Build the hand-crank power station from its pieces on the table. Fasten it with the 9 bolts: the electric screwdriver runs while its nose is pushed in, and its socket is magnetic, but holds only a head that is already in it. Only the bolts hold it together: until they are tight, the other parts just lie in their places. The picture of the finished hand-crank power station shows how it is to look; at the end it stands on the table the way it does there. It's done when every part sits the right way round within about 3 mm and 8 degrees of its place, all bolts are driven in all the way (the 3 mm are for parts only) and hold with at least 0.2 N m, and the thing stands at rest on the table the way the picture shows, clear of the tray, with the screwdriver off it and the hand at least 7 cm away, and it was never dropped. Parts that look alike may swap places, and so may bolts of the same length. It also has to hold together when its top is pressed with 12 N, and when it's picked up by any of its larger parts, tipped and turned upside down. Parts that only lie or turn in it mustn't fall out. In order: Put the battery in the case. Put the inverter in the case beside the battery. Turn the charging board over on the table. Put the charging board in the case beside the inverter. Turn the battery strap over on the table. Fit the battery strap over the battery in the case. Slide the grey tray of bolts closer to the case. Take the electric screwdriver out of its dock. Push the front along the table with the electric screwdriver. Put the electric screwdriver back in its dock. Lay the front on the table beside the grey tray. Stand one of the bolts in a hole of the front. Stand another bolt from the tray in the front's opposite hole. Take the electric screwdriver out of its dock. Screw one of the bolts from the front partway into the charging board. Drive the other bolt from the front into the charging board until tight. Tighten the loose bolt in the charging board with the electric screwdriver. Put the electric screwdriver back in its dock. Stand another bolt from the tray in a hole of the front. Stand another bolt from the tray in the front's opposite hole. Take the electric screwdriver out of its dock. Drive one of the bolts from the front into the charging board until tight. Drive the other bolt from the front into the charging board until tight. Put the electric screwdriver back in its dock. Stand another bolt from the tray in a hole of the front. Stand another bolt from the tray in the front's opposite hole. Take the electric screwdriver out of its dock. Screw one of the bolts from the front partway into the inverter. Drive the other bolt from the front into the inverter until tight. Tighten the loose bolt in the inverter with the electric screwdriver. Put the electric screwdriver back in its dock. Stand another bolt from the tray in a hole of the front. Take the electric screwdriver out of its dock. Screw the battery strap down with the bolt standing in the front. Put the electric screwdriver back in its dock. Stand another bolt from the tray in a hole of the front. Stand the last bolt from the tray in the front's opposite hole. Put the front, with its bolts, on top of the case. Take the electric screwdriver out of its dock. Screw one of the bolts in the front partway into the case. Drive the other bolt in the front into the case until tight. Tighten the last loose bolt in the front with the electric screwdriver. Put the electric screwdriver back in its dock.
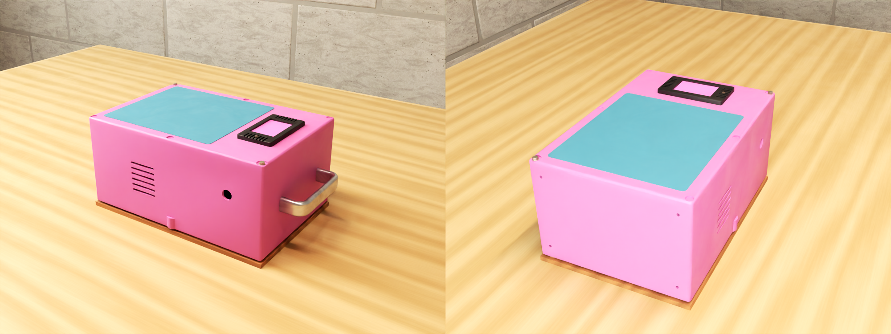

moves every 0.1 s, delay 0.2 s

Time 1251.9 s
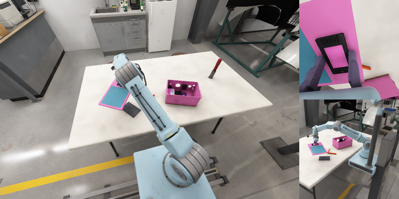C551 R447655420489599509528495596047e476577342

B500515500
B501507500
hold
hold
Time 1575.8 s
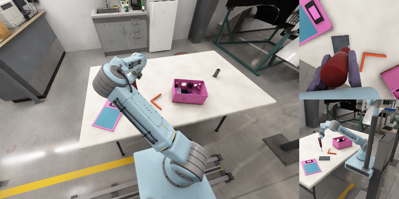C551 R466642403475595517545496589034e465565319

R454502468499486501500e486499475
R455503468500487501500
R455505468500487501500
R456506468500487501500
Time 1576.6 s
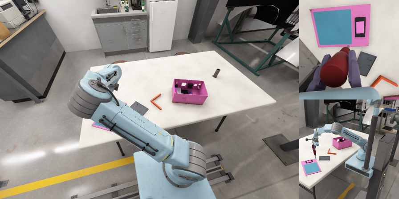C551 R427647376467594505507497600034e455565300

R456504469500487503500
R456504469501487503500
R457503469501487503500
R458503470501487503500
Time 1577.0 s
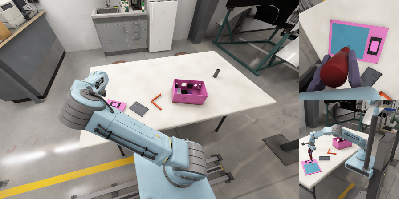C551 R407649363463593499487496599034e450568293

R460504472501488503500e491512489
R466505476500490503500
R476508482500493502500
R488509490
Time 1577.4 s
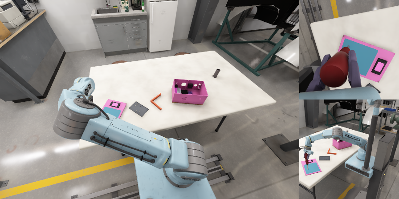C551 R390651351460591493470494595034e447573289

R495506496500499500500
hold
hold
R501499500
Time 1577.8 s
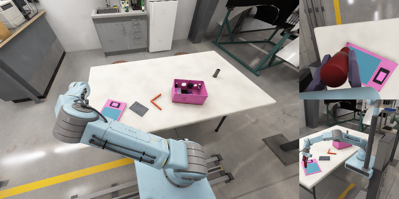C551 R386654348460591492467493594034e446575288

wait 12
R499500500
R497501499
R495502497
R494503496
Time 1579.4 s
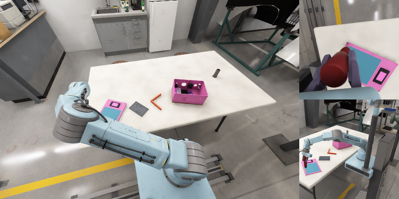C551 R386655348460591492467494594034e445576288

R495504497
R497504499
R498503499
hold
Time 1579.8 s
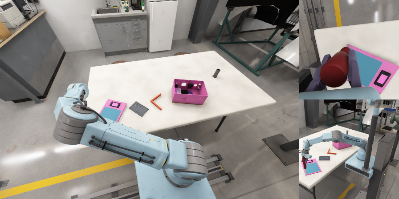C551 R384657347460591492467493594034e445578288

R500501500
R500501503499500499500
R500502505498500499500
R500503506497500499500
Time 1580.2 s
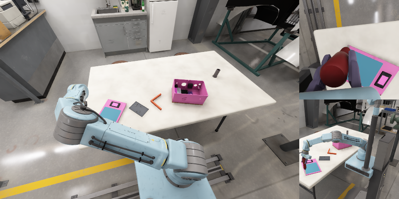C551 R383657347460591492467494594034e444579288

R500505507496500499500
R499506509495500499500
R499507510495500499500
R499507510495500499500
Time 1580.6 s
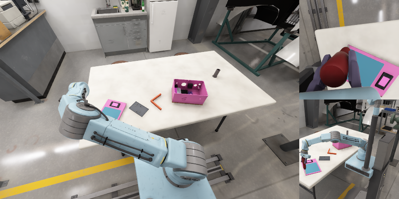C551 R383658350461591485467502595034e444581295

R499507509497500499500
hold
hold
R500504500502499500500
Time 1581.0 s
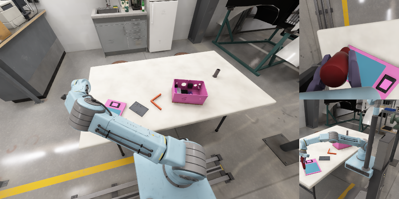C551 R382659353462590479468509594034e445585301

hold
R500504498503500500500
R500503495505500500500
R501502492507500501500
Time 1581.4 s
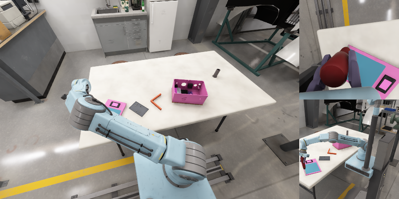C551 R382659352462590480467507594034e445584300

R502502492507500501500
hold
hold
hold
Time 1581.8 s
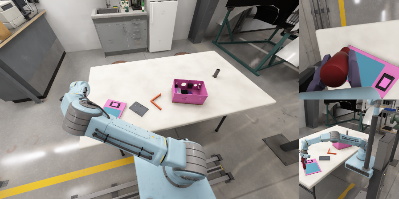C551 R383658350461591485467501595034e445581295

hold
R500503500
R501502496504500500500
R502500490508500501500
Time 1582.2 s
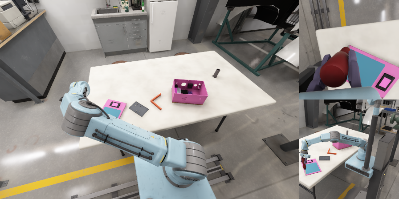C551 R383658350461591485467502595034e445581295

R502498489508500501500
R501498494
R500498499
R501495500e499500496
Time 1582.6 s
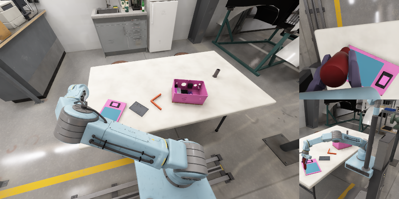C551 R384658346460591492467494594034e445578288

R501494500
R500495499
R499494500
R500493499
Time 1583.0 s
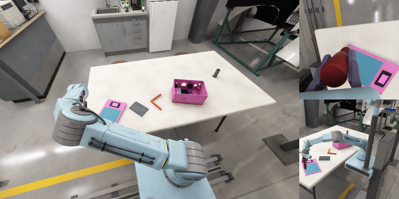C551 R384656346460591492467494594034e444578286

R500492500
R500491500
R502491501
R505492501
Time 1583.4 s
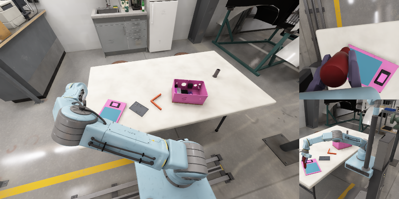C551 R384653346460591492467494594034e445576286

R505494501
hold
R501499500
hold
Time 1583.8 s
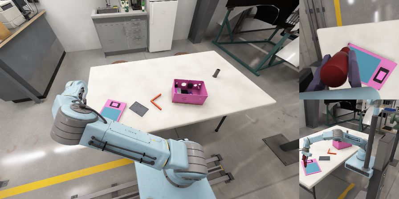C551 R385651346460591492467494594034e446574286

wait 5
R501500501
R504503502500500501500
R505507502
R504508501
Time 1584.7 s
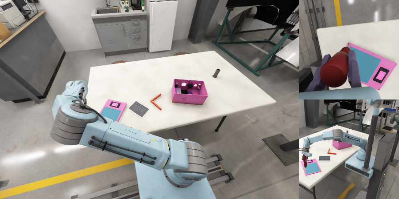C551 R386652347459591493467493594034e446574287

R502506501
hold
hold
hold
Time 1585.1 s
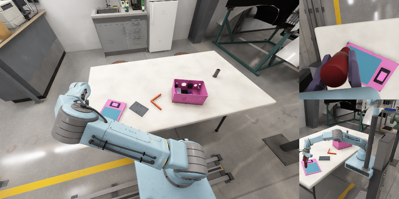C551 R387654347459591492468493594034e446575287

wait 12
R499500499
R497502498
R495503497
R494503497
R495503497
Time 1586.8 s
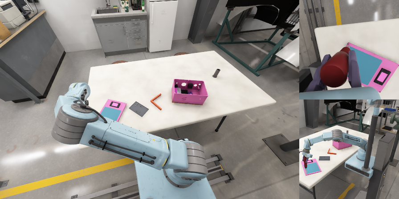C551 R385655347459591493468493594034e445576287

R497503498
R498503499
hold
R500501500501500500500
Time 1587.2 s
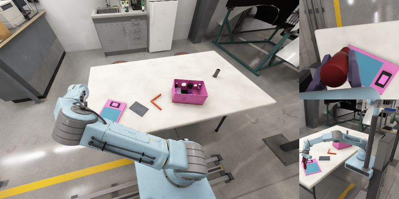C551 R384657346459591492467493594034e445577287

R500501499
R500502496502500499500
R499503494504500499500
R499503493505500499500
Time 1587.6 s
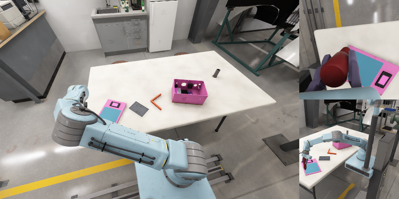C551 R384658345460591495467491594034e444577285

R499504492505500500500
R499505492505500500500
R499505491506500499500
R499505493505500500500
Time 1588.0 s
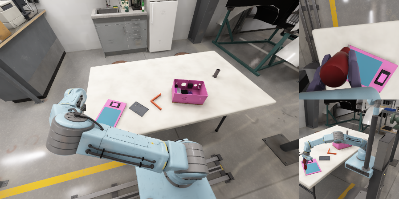C551 R383658342461592502467484593034e443577279

hold
R500504500
R500503501500500500500
R500503502
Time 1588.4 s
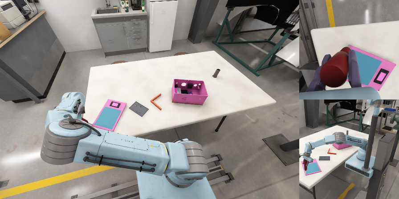C551 R383659340461592505467481593034e443577276

R500502504499500500500
R501502507497500501500
R501501509495500501500
R501501509495500501500
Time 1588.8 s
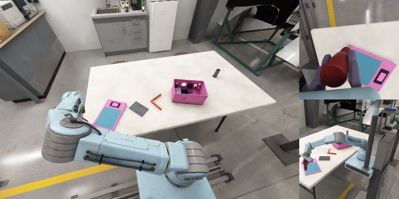C551 R383659341461592503467483593034e443577278

hold
hold
R500502501
hold
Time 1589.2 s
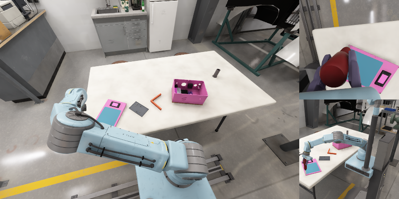C551 R383658343460592498467487594034e444577282

hold
R500501505498500500500
R501499511494500501500
R501498511494500501500
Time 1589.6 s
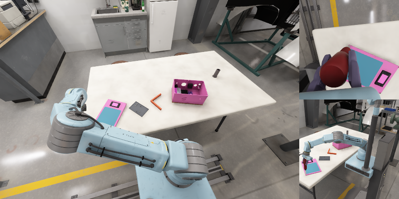C551 R383658344460592496467490594034e444577283

R501497505
R500495500
R500494500
R500494501
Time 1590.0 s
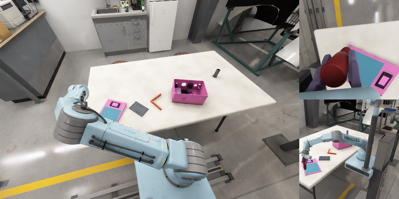C551 R384657346460591492467493594034e445577288

R501494501
R501494500
R500494500
R500493499
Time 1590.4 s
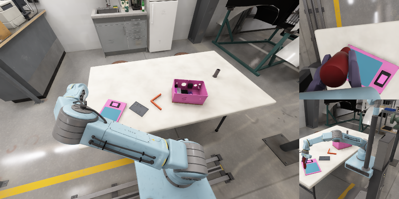C551 R384655346460591493467493594034e445576287

R501491499e501498496
R503490500
R505492501
R505494502
